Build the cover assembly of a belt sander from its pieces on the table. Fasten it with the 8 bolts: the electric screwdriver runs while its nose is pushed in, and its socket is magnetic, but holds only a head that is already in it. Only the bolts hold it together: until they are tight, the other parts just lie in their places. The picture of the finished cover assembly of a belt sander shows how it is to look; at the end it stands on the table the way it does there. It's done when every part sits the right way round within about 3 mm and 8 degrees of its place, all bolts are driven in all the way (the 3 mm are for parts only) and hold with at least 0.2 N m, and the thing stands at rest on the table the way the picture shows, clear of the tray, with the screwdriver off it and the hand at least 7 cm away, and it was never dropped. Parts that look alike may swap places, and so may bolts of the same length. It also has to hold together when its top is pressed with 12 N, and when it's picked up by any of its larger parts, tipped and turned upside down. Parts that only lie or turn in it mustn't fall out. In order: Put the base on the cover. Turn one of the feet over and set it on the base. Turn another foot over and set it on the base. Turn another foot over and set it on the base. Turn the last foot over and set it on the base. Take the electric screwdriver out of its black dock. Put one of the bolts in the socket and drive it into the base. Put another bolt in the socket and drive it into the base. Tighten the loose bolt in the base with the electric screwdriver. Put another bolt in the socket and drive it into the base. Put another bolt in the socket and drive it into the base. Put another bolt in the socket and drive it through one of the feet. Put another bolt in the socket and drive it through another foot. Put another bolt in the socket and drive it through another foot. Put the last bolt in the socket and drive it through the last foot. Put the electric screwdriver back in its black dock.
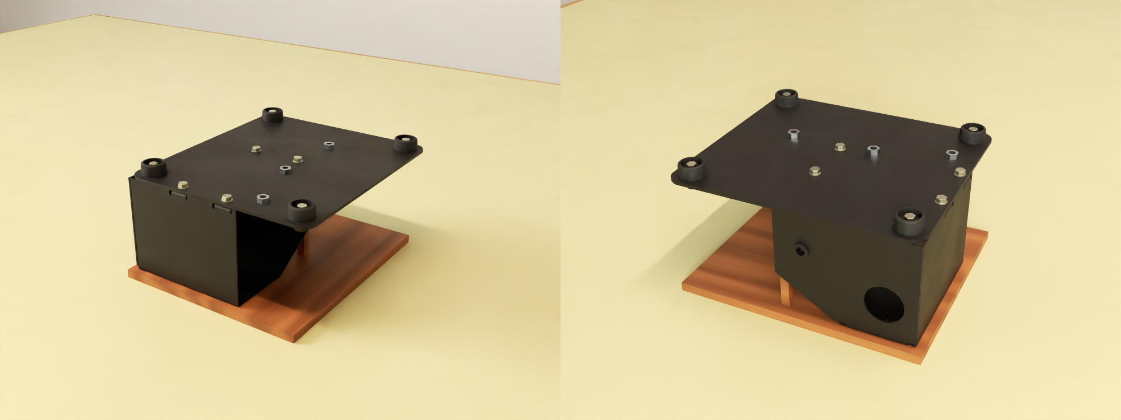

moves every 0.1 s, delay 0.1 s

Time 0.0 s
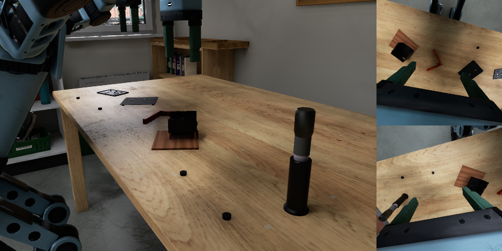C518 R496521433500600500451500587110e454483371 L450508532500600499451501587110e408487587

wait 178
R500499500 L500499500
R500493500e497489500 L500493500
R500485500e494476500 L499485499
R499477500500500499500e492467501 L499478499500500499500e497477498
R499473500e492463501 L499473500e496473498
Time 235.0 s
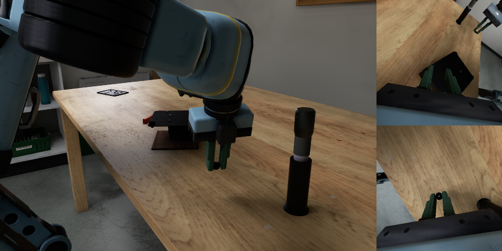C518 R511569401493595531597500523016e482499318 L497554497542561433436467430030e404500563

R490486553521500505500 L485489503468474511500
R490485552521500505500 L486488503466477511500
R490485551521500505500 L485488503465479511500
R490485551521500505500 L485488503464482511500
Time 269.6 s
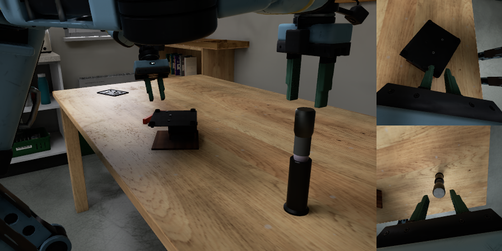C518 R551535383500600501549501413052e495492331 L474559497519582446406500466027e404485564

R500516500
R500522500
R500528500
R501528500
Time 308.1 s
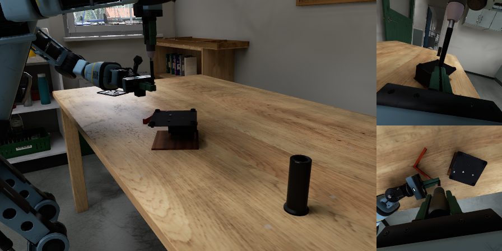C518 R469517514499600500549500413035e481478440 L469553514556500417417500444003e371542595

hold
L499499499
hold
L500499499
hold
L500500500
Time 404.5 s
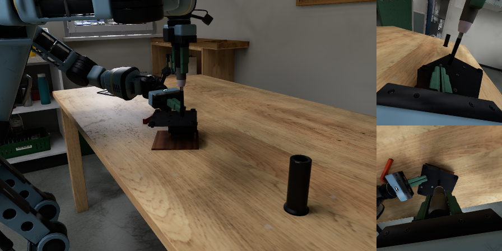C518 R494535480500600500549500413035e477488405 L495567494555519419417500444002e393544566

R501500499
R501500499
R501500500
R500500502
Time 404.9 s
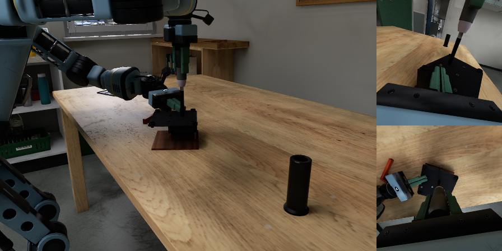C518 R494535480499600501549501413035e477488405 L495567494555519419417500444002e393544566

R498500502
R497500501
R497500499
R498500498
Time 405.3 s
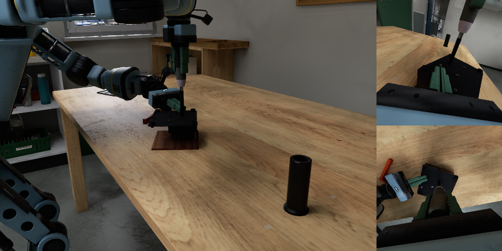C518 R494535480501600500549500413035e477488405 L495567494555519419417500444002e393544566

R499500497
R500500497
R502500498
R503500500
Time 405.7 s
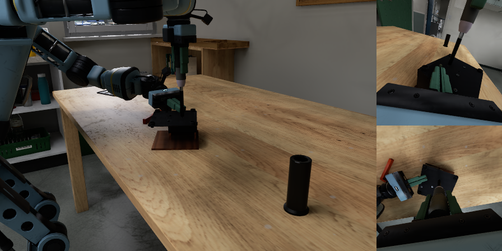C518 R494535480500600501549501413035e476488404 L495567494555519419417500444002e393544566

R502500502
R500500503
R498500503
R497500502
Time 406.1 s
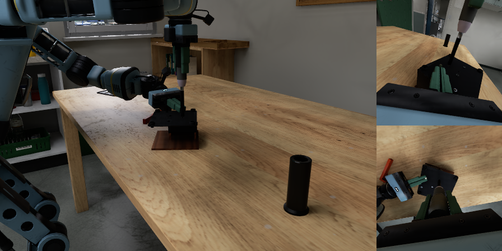C518 R494535480499600499549500413035e477488406 L495567494555519419417500444002e393544566

R496499500
R496499498
R498500497
R500500496
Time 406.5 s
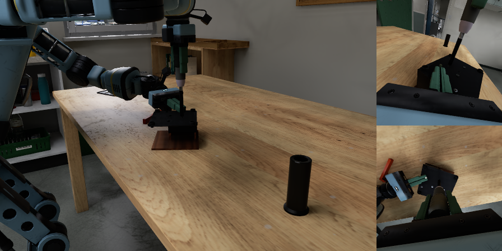C518 R493535480501600500549500413035e477488405 L495567494555519419417500444002e393544566

R502500497
R503500499
R501500501
R499500502
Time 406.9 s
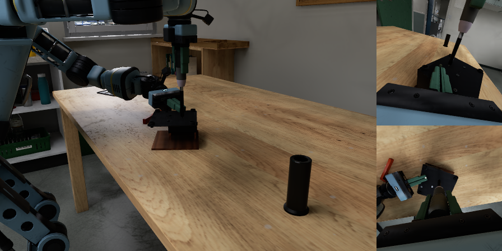C518 R494535480499600501549501413035e477488405 L495567494555519419417500444002e393544566

R499501501
R499503500
R499504500
R500504500
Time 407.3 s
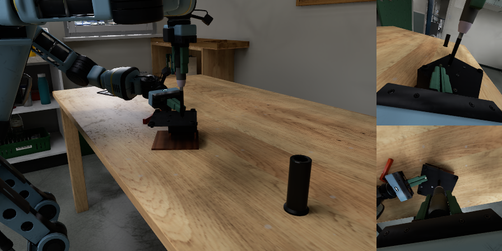C518 R494535480500600500549500413035e477488405 L494567494555519419417500444002e393544566

R500505500 L500500500
hold
hold
hold
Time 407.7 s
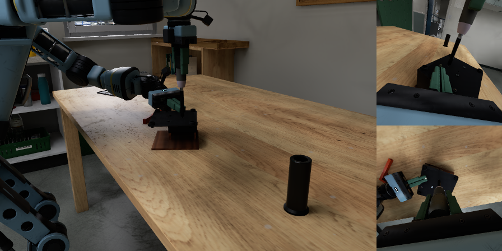C518 R494536480500600500549500413035e477489405 L494567494555519419417500444002e393544566

hold
hold
hold
hold
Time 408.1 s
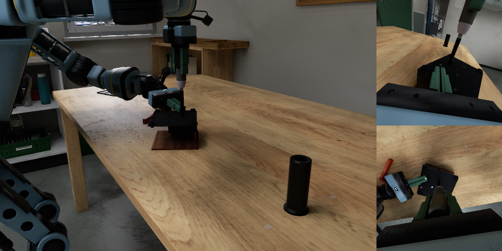C518 R494536480500600500549500413035e477489405 L494567494555519419417500444002e393545566

hold
hold
hold
hold
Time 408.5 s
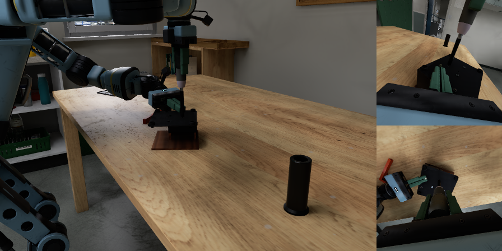C518 R494536480500600500549500413035e477489405 L494567494555519419417500444002e393544566

L500502500
L500503500
L500503500
hold
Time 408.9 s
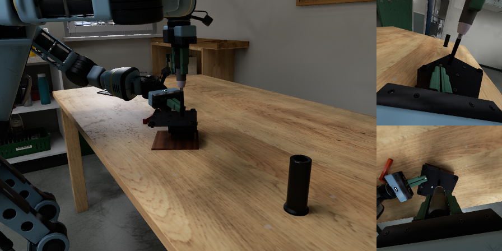C518 R494536480500600500549500413035e477489405 L494567494555518419417500444002e393545566

hold
hold
hold
hold
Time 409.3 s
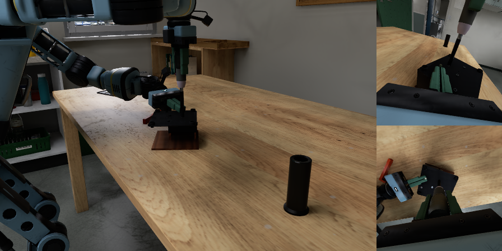C518 R494536480500600500549500413035e477489405 L494567494555518419417500444002e393545566

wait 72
R500501500
R500499500e500496500
R500496500
R500494499
R500491499
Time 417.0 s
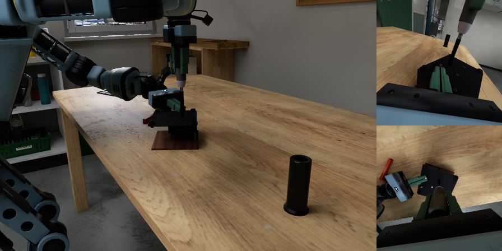C518 R494535480500600500549500413035e477487405 L494567494555518419417500444002e393545566

R500491500
R500488501 L500501500
R500482500 L500500500
R500473500 L500497500
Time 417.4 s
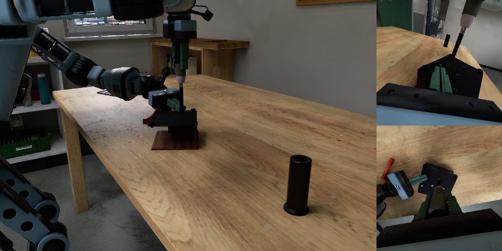C518 R494530480499600500549500413035e477485406 L495567494555518419417500444002e393544566

R500467502 L499494500
R500469509 L500488499498500499500
R500475515 L500484499495500497500
R500485522 L500482499492500495500
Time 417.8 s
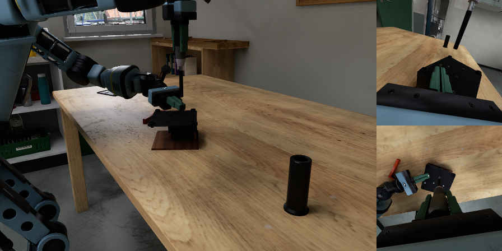C518 R494518482499600500549500413035e478480410 L495563494556516418417500444002e393544567

R501493526 L500482500491500494500
R500499524 L500487499493500495500
R500502518 L500491499494500496500
R500503510
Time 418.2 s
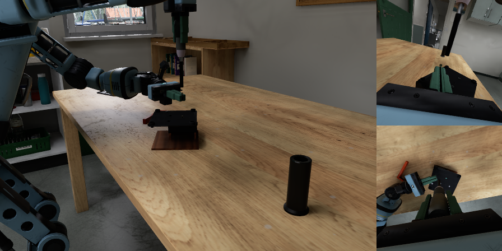C518 R494515493499600500549500413035e480479420 L495557493556503417417500444002e391548563

R500503504 L500499500499500499500
L500500500
L500500500
hold
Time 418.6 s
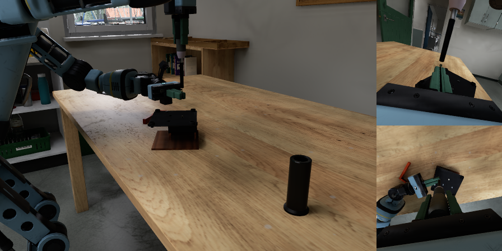C518 R494516494499600500549500413035e480480421 L495556493556500417417500444002e391548563

hold
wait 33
L500500500500500500509
L499499500
L498498500
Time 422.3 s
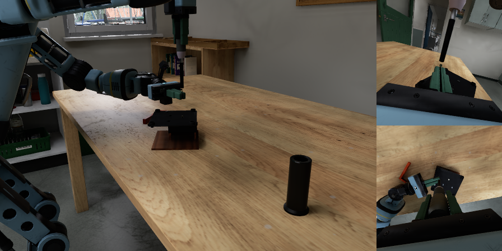C518 R494516494499600500549500413035e480480421 L495556493556500417417500444002e391548563

L498497500
L498497500
L499496500
L499495500500500500509
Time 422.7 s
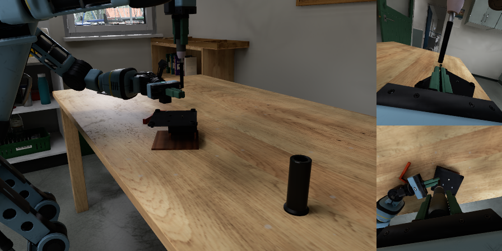C518 R494516494499600500549500413035e480480421 L494555493556500417417500444003e390548564

L500495500
L500495500
L501495500
L501497501
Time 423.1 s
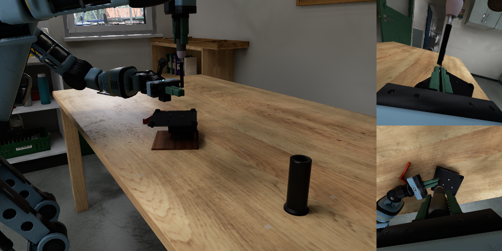C518 R494516494499600500549500413035e480479421 L494553493556501417417500444003e391547565

L502498501
R500501500500500500500 L502497501
L502495501
L501495501
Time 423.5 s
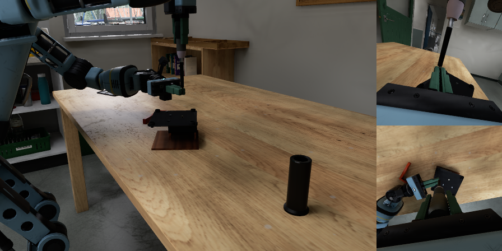C518 R494516494500600500549500413035e480479421 L494552494556501417417500444003e391547565

L500495500
L500496500
hold
hold
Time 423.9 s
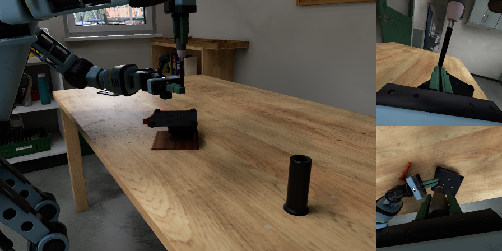C518 R494515494500600500549500413035e480479421 L495551494556501417417500444003e392546566

L499498500
hold
L499498499
hold
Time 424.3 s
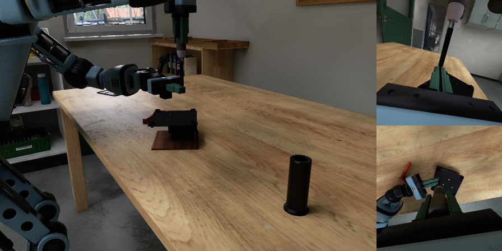C518 R494515495499600500549501413035e480479421 L495551494556501417417500444003e391547566

L500498499
L500499499
L500500499
L500501500
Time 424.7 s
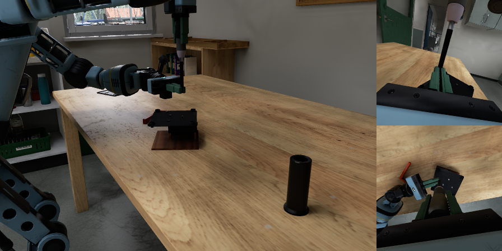C518 R494516494499600500549500413035e480479421 L495551494556501417417500444003e392547566

L500502501
hold
L500501500
hold
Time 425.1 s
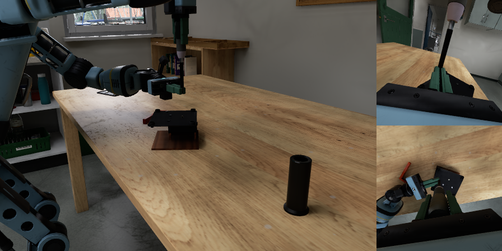C518 R494516494499600500549500413035e480479421 L495552494556500417417500444003e391547565

hold
hold
hold
hold
hold
hold
hold
hold
hold
hold
hold
hold
hold
hold
hold
hold
L499500500
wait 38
L500500500499500500515
L500500500500500500511
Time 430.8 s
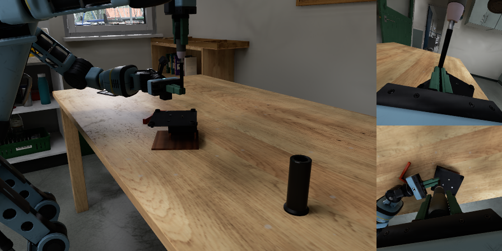C518 R494516494499600500549501413035e480480421 L495552494556500417417500444004e391547565

L500501500
hold
hold
L499500502
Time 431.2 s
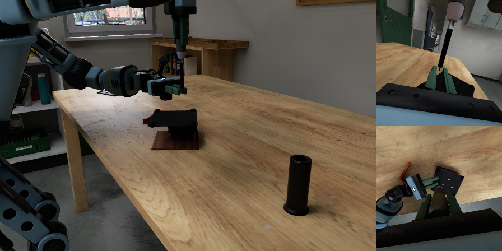C518 R494516494499600500549500413035e480480421 L495552494556500417417500444014e391547565

L496500505
R498499501 L491500512
R496500503e500496501 L487501520499500501500
R492505505 L482501529498500505500e483499531
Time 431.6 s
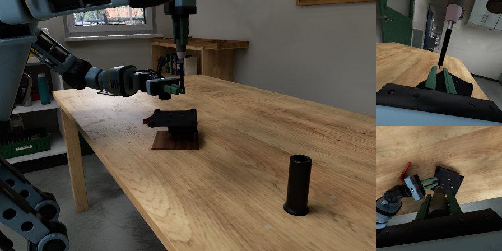C518 R494516495499600500549500413035e480479421 L492552498556501417417500444014e388549570

R488512507 L477502537498499511496
R486519509 L476503542497499517500
R486528508 L475509544495498525500
R489526507 L476507546494497529500
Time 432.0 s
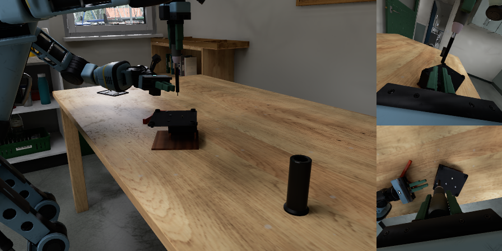C518 R489523498499600500549500413035e481482423 L482554514557509418421480443010e378543590

R492521505 L476508547494495532500
R495514503 L475509547494494533500
R497508501 L476508547494492532500
L476509548494490532500
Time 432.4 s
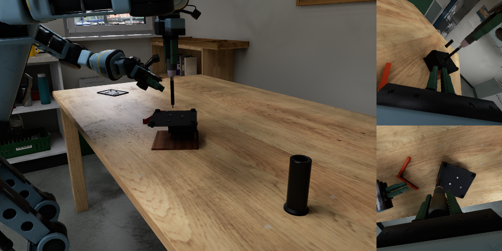C518 R486532500499600500549500413035e481485423 L472558535555529422445442440010e370527609

R500500500 L476509548494489532500
L476508548495488531500
L476508548495486531500
L476508548496484530500e484467516
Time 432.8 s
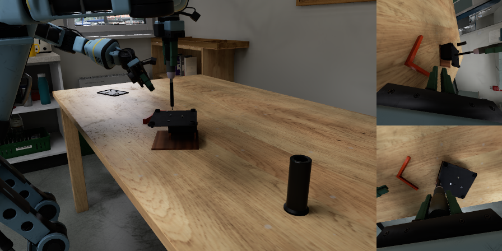C518 R486532500499600500549500413035e481485423 L461561556550548428490421440010e362513619

L475508548496483529500
L475508549497482528500
L475509549498481528500
L475508548498479527500
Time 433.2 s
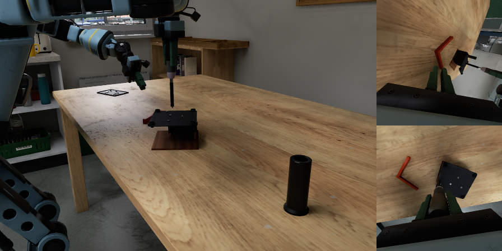C518 R486532500499600500549500413035e481485423 L450565578544565438540424449010e354501624

L474508548499478526500e488478505
L474508549500477525500
L475507549500476523500
L475508549501475522500
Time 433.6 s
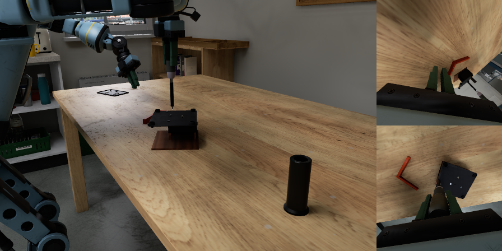C518 R486532500499600500549500413035e481485423 L439568599535580450580447472010e349493625

L475508549502474522500
L475507549502473521500e497487501
L475506548503472519500
L476506549505472518500
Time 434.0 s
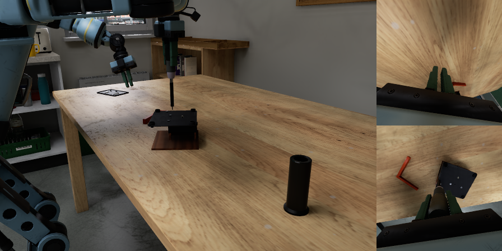C518 R486533500499600500549500413035e481486423 L428572621525590464597476507010e346488626

L475505549505471517500
L475506549506470515500e498500500
L475506550507470514500
L475507549508471513500e502505500
